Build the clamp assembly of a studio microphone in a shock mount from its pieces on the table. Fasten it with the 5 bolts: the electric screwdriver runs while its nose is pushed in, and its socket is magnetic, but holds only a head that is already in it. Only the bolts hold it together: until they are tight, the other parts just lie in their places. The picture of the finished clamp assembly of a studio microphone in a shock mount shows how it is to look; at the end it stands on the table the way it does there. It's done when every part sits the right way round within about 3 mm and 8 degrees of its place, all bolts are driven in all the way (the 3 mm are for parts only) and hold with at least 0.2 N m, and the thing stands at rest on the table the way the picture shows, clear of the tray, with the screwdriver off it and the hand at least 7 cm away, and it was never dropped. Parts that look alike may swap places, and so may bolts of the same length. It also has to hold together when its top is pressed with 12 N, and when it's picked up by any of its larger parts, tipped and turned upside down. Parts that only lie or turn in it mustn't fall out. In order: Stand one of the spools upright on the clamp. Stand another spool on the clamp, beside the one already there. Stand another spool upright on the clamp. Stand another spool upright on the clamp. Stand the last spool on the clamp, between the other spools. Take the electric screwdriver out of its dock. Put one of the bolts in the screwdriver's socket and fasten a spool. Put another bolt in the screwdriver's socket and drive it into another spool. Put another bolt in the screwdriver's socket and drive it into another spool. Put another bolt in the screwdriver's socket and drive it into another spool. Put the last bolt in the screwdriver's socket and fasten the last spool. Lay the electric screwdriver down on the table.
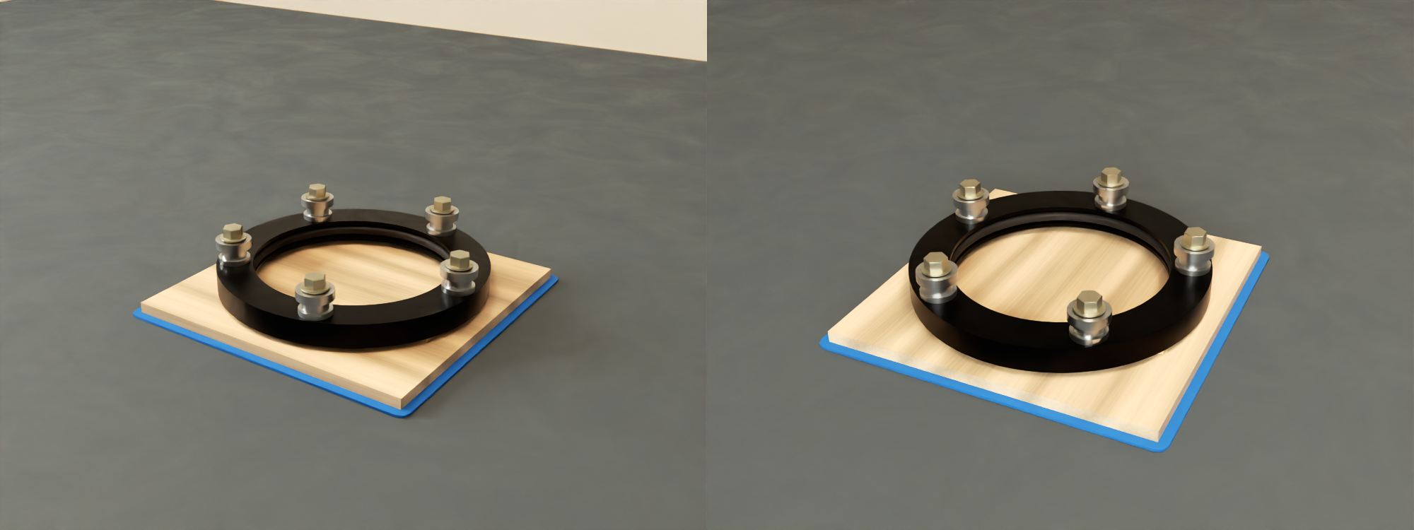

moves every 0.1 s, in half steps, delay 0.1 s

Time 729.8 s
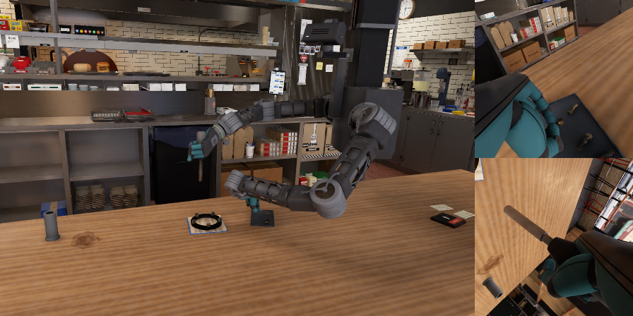C516 R453584558403525493515535408000t537564602i520536571m505537570r491534566e533556664 L525649579539592507491511401000t518460605i519446607m506455563r489457556e574601500

Ri502509483 L479484494510482471500
L478484495511482472500
L479486493510484471500
R509500505t498509494 L479486493512484470500
R523504511 L479486494512482470500
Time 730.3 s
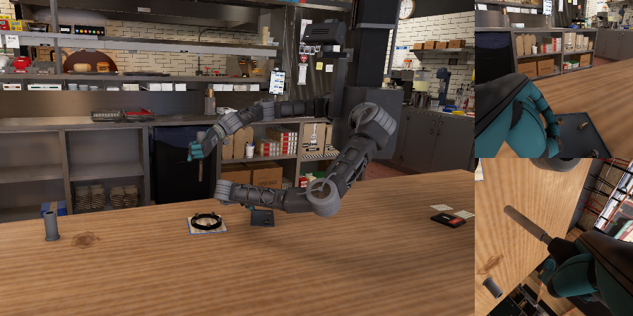C516 R453584558403525493515535408000t537564602i520536571m505537570r491534566e533556664 L521644578560576524511521403000t518460605i519446607m506455563r489457556e571602505

R543512519502502499500 L480486496510482471500
R567518528 L482488495510484471500
R580522532501504497500 L481486494510484471500
R584524535 L481488494510482471500
R583524533501504497500 L481488494510482471500
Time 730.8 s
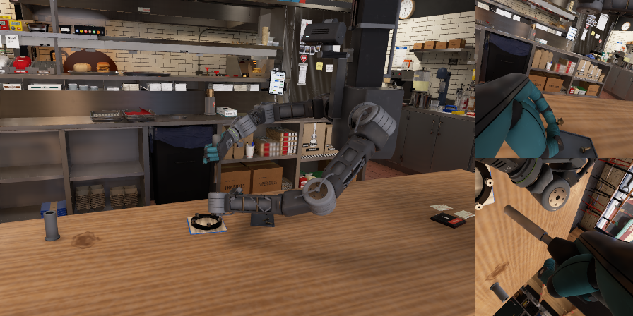C516 R469588565403525495514536408000t537565602i520536571m505537570r491534566e534561674 L516639577574554541534524409000t518460605i519446607m506455563r489457556e569603509

R579522530 L482486495510484471500
R565518524502504499500i501509483 L483486497510484471500
R542514517 L482488495510482471500
R522508509t497509495 L482490495510482471500
L482486495511482472500e504504500
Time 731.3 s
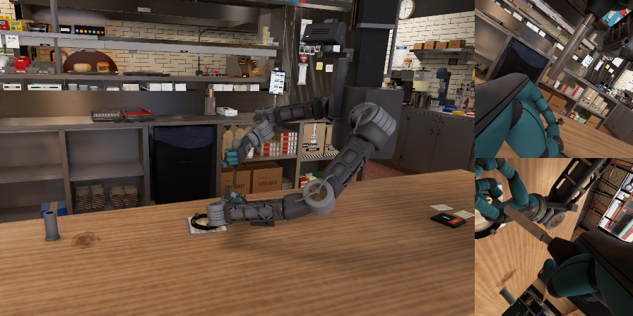C516 R486593572403525498512536408000t537565602i520536571m505537570r491534566e537567683 L511635576577527558554520419000t518460605i519446607m506455563r489457556e570605512

R501500502 L482486495512482470500
L482488495512484470500
L485488496510484471500
L485486496510482471500
L487488495511482472500
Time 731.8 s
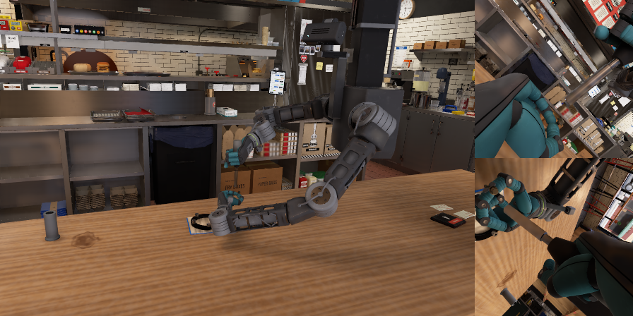C516 R486593572403525498511536408000t537564602i520536571m505537570r491534566e537567684 L506630576570500571571510430000t518460605i519446607m506455563r489457556e572607512

L487490495510484475500
L489492496507488479500
Rt496510494 L492494497506492484500
L496496497505494491500
hold
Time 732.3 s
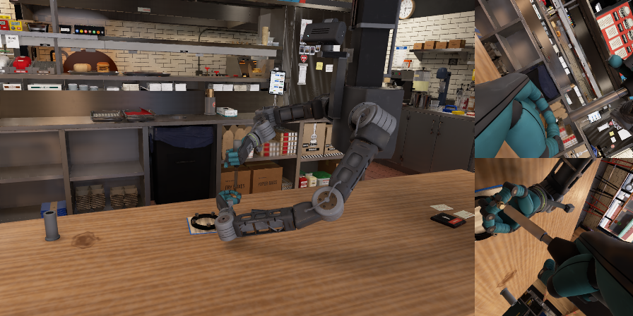C516 R486593572403525498511536408000t537564603i520536571m505537570r491534566e537567684 L503627575559481578580500440000t518460605i519446607m506455563r489457556e577610511

hold
hold
Ri501509482
hold
hold
hold
hold
hold
hold
hold
hold
hold
Rt498510494
hold
hold
hold
hold
hold
Ri502509483
Rt497510493
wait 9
Rt497509495
hold
hold
hold
hold
hold
hold
hold
Ri501509482
hold
hold
hold
hold
R499500503499504498500
R498500505499510498500
R499500507500516500500
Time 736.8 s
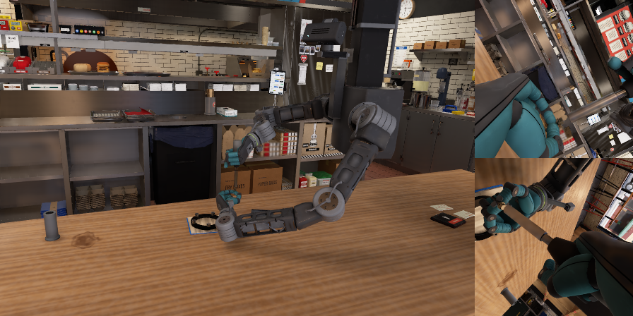C516 R486593572403525499510536407000t537564603i520536571m505537570r491534566e537568684 L503627575559481579580500440000t518460605i519446607m506455563r489457556e578610510

R499500507500522500500
R500500509499524498500
R498502510501524497500e495502476
R500502509502524499500
R502500508500524500500
